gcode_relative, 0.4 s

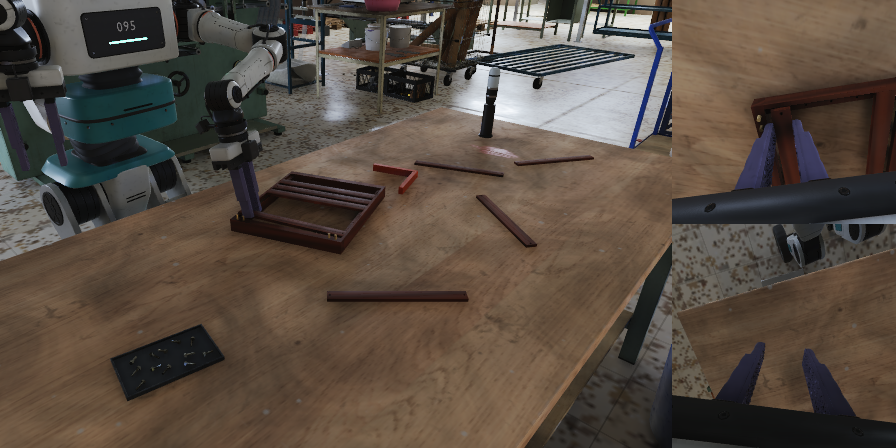R 329 -327 218, 0 0 -100, 50 87 0, 51. L 521 2 45, 16 5 -99, -26 97 1, 23. Base. Camera 1299 -700 559, -53 70 -47, 79 61 0

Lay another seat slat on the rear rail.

T2 G91 G1 X-0.1 Y0.0 Z0.0 A0.2 B-0.3 C-0.1 S38.4
